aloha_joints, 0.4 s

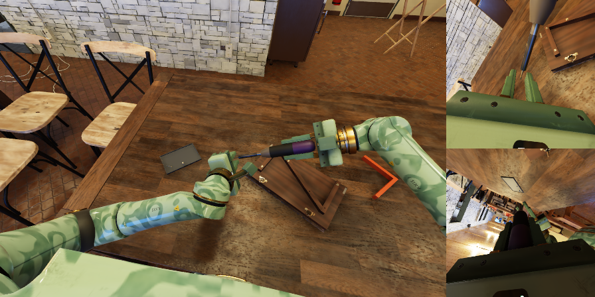R joints 38 41 -37 97 127 -79 -80, 463 -113 987, 0 89 -46, -79 -29 -55, 33. L joints 27 22 -66 118 1 -89 -152, 454 33 919, 86 -15 -48, -50 -40 -77, 20. Torso joints 366. Base. Camera 130 12 1395, 60 10 -79, 16 -99 0
[0.476, 0.382, -1.154, 2.052, 0.026, -1.545, -2.648, 0.18, 0.671, 0.719, -0.649, 1.699, 2.219, -1.376, -1.390, 0.30, 0.366, 0.000, 0.000, 0.000]

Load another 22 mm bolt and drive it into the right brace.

[0.445, 0.388, -1.137, 2.101, 0.037, -1.578, -2.631, 0.08, 0.698, 0.764, -0.660, 1.728, 2.207, -1.401, -1.346, 0.21, 0.366, 0.000, 0.000, 0.000]
